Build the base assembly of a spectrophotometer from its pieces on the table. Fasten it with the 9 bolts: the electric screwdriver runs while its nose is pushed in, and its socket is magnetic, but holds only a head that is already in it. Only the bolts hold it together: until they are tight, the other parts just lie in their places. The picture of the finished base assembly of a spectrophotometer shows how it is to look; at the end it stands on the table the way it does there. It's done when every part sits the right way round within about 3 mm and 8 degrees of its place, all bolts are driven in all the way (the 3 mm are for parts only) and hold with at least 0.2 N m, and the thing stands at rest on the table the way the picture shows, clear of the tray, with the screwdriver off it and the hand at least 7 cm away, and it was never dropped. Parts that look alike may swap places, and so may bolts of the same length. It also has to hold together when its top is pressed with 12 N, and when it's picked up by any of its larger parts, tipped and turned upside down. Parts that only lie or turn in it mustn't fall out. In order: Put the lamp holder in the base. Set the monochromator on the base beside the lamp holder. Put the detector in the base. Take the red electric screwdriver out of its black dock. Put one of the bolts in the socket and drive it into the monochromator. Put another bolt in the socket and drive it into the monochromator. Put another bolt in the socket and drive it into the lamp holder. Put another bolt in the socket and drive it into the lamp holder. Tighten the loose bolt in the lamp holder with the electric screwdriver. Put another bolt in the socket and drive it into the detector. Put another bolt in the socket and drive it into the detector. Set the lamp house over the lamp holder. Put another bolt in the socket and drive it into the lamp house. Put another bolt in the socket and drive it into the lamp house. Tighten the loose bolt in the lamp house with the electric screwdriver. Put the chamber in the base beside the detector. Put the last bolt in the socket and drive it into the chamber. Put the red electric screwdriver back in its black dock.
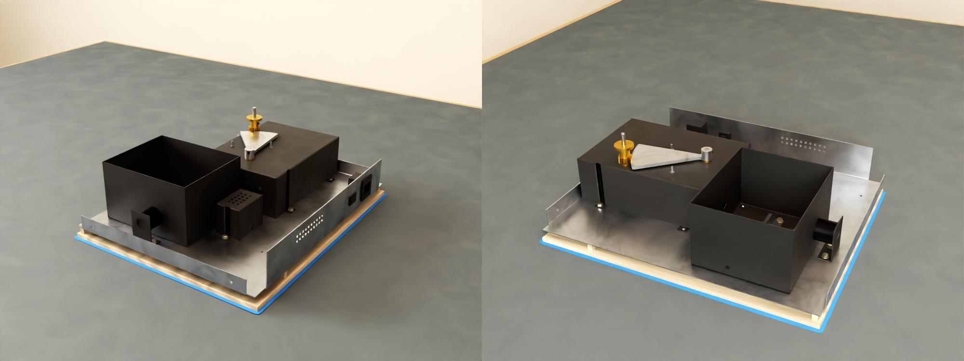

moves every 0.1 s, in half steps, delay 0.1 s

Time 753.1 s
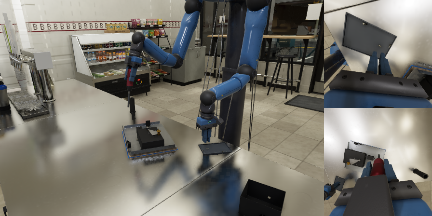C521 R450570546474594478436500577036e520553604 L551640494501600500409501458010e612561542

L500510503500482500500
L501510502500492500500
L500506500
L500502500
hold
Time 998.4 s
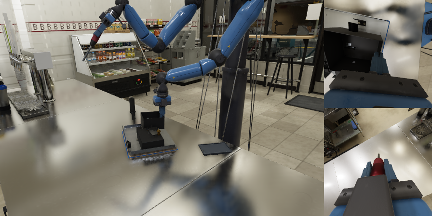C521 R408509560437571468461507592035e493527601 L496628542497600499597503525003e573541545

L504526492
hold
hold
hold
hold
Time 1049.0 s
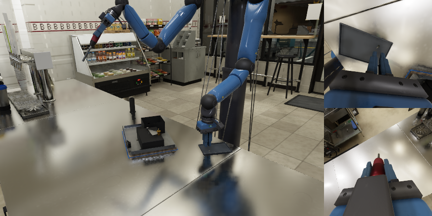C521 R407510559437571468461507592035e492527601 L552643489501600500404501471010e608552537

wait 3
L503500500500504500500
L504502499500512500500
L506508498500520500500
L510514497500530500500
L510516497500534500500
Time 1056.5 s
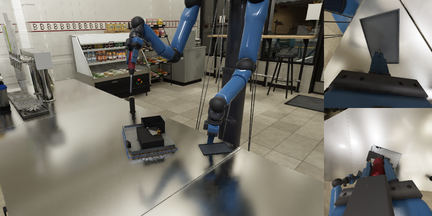C521 R460548536487586450430528566035e518545605 L556642493493597525487524404002e608552534

R567542476501486484500 L503496508516438488500
R567542476501486484500 L503496508516440488500
R567540476500486487500 L503496508518440487500
R567542476502486486500 L503496508516440485500
R565542477501486484500 L503494508518440484500
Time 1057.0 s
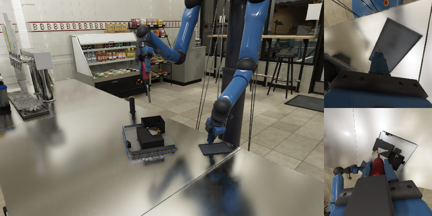C521 R478560529505587451427537557035e526547606 L557641495487593534546536419002e609552533

R564540475501486484500 L503496508521440484500
R564540475502488486500 L503496508520440483500
R567540476502488486500 L502496506520442483500
R568540477502488483500 L503496508521442482500
R563540478502488483500 L503496508523442481500
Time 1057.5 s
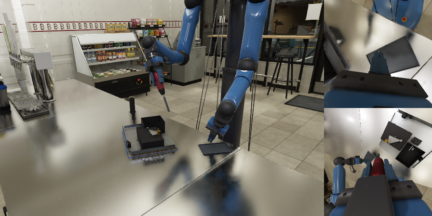C521 R496572522524586455426546549035e530548606 L558640497480588543587536465002e609552532

R563542478502488486500 L503494508523444481500
R563542478502488486500 L502494506523444481500
R565540477504488485500 L502494506524444479500
R564540475504490485500 L502494509526444478500
R563542478504490485500 L502496506526446478500
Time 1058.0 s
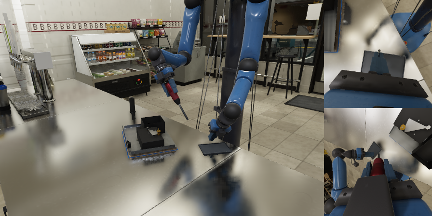C521 R512584516539583461428554543035e533549604 L558638499473583549596521518002e610552531

R559540479505490486500 L503496508529446479500
R556538478503492488500 L502494506529446479500
R545534484501494492500 L504496505528448477500
R530528490 L503496508529450476500
R519520496 L502494506526458481500
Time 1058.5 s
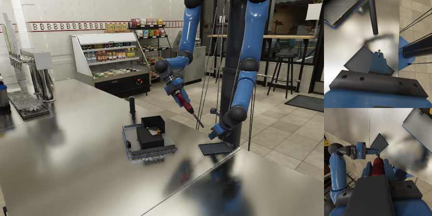C521 R527595510551580467431561539035e534548600 L559637500464576554575490565002e611552530

R512514499502500499500 L501496504519470486500
R506506498 L501498504511484492500
L501498502505494496500
R501498502
hold
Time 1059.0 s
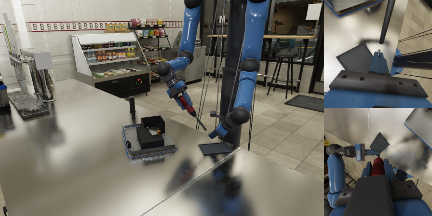C521 R529598509551580467431560540035e535548600 L559637501460572556559474576002e612552530

L500500500
hold
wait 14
R502500499
R504502499
R507506500
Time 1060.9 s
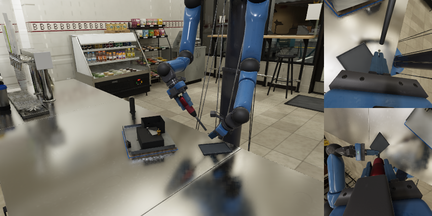C521 R530599509551580467431560540035e535547600 L559637501460572556559474576002e612552530

R510510497
R510510497
R509508498 L500498500
R506506498
R503502498499500498500
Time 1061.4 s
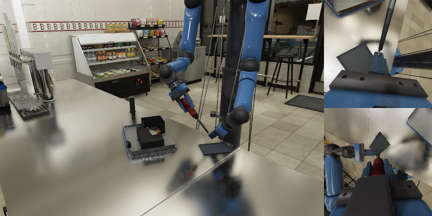C521 R532602508551580467431560540035e536548600 L559636501460572556559474576002e612552530

hold
R501498502 L501498502
hold
hold
hold
hold
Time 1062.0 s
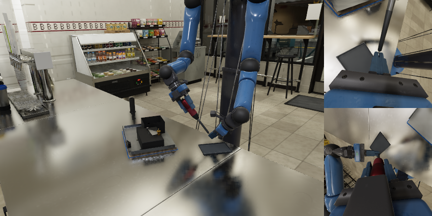C521 R532602508551579467431561540035e536548599 L559636501460573556559474576002e612552530

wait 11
R501500502
hold
hold
R500500500
hold
R503498500
hold
R504498502 L500498500
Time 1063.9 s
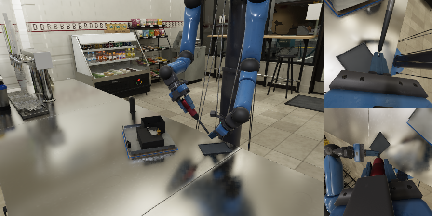C521 R532602508551579467431561540035e536548600 L559637501460573556559474576002e612552530

R502500503
R500500503
hold
R500500500
hold
